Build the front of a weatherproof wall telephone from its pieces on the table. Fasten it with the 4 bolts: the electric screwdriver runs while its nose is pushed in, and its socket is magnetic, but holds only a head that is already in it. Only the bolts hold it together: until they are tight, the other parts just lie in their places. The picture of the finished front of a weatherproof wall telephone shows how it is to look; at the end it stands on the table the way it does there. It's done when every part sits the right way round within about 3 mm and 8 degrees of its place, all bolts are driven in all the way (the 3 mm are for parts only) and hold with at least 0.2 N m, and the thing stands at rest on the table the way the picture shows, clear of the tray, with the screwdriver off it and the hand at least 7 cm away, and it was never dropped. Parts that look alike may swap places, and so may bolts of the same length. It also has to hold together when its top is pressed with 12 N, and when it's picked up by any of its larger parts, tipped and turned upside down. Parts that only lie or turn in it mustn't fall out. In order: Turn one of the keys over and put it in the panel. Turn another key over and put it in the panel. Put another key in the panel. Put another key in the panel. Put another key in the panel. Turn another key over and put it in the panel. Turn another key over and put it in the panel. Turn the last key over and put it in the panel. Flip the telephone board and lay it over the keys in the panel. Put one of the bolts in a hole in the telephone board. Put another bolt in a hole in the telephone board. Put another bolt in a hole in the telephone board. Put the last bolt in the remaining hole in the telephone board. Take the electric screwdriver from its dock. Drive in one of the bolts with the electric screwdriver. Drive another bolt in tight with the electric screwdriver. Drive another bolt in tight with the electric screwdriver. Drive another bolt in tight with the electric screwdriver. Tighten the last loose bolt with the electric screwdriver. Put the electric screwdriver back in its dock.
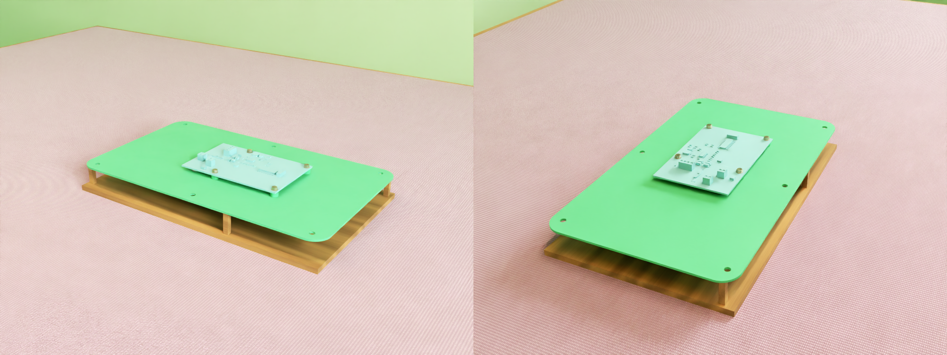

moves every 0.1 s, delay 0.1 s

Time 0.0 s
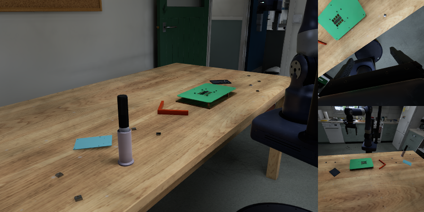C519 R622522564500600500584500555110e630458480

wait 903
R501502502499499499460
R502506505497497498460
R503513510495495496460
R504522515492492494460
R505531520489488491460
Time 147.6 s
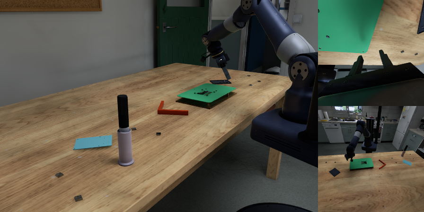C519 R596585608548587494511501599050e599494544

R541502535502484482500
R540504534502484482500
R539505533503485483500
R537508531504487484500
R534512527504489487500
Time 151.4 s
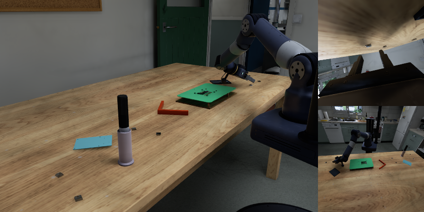C519 R637597639583550526470500595050e606516560

R501503500
R501507501500499500500
R501510501
R501510501500499500500
R501507501
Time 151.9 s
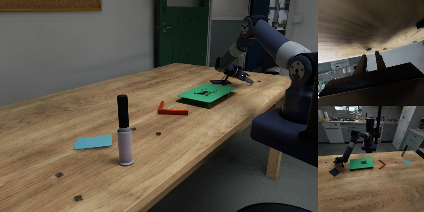C519 R637601640583550526469501595027e606519561

R500502500
hold
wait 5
R501500499
R501501499
R501502499
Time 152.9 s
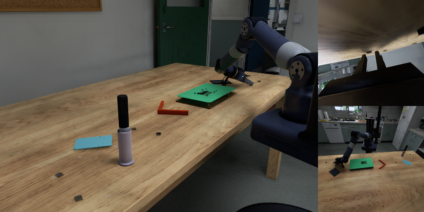C519 R637602640582550527469501595027e606519562

R500502500
R501502499
hold
R500499499
R501499499
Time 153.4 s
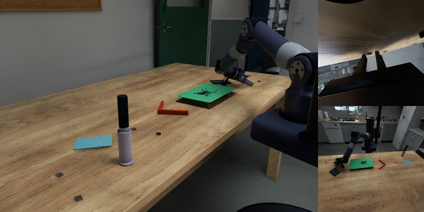C519 R637603640582550527469501595027e606520562

hold
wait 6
R500499499501499500497
R500499499501499500508
R501499499500500500497
hold
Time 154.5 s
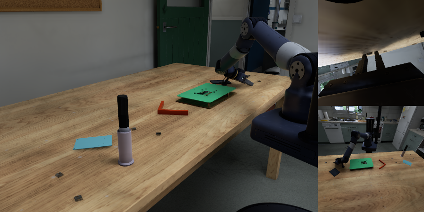C519 R637603640582550528468500595025e606519561

hold
R500500499500500500497
hold
R500499500500500501497
hold
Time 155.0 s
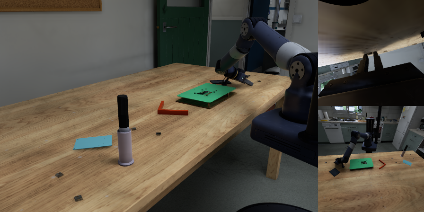C519 R637603640582550527468500595016e607519562

hold
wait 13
R501498499
R501496499
R500493499
R500490499
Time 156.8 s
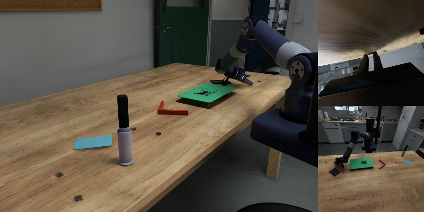C519 R637602640582550527468500595016e607519561

R497484498500501502500
R494476495498502505500
R489470490497504510500
R484468485496506515500
R479471481495507519500
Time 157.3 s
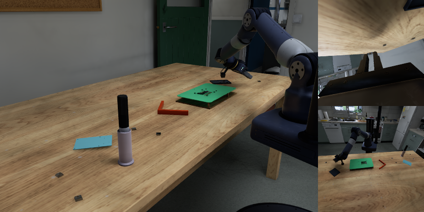C519 R632589636575563521474499597016e608506556

R475477479494509523500
R472485479494510526500
R470494478495511528500
R469500476496511531500
R469502474497511531500
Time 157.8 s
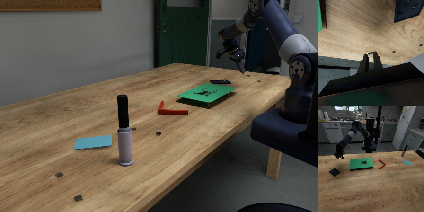C519 R616582625538592504492499600016e613493548

R469502474498512531500
R467502475499512532500
R468502475501512532500
R468502474502512532500
R469503473503511531500
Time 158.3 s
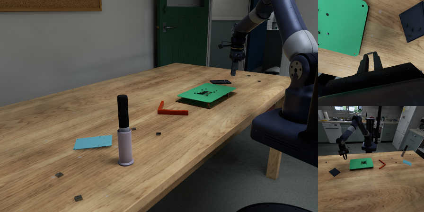C519 R598583612482598503515499599016e620481539

R469504474505511529500
R468507475505510526500
R467513476505508522500
R471517480504505516500
R477519482503503510500
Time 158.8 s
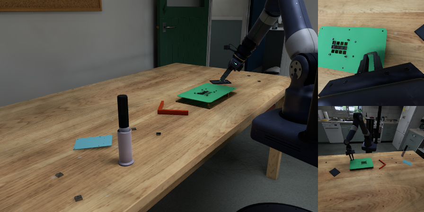C519 R582588600446582517530500595016e622477534

R482517486502502506500
R488512490501501503500
R494507494500500502500
R498502497
hold
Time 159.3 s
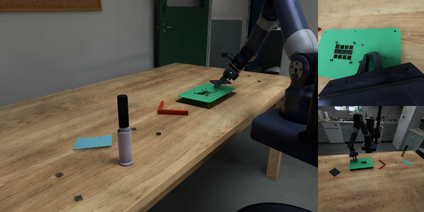C519 R575594595440577521532500595016e619479536

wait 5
R500500499
R500501499
R499501499
R499501499
R500501499
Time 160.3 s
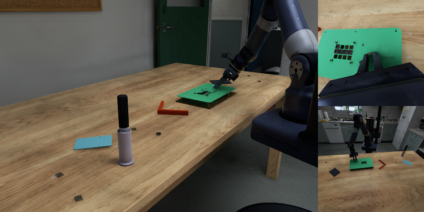C519 R574595595439577521532500595016e619480537

R501501500
R501502500
R500502499
R500499499
hold
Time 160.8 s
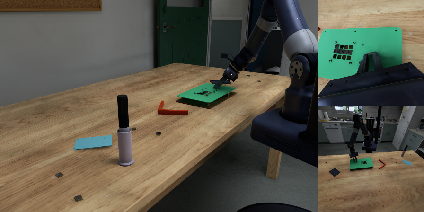C519 R574595595439577521532500595016e619480537

hold
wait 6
R501500499500500500514
hold
hold
hold
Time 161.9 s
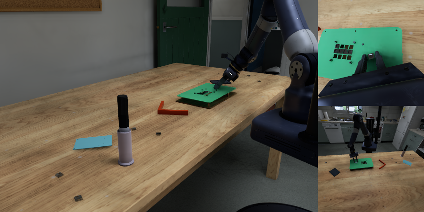C519 R574595595439577521532500595030e619480537

hold
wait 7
R500499500500500499505
R501498500499500496500
R501497499497500492500
R500496499495499486500
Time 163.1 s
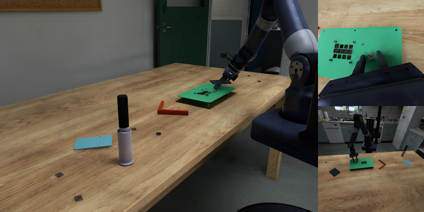C519 R575595595444581519532500595035e618479536

R500495500494499480500
R501496500493500475500
R502496499492501473500
R503496499493501475503
R503497499494500478500
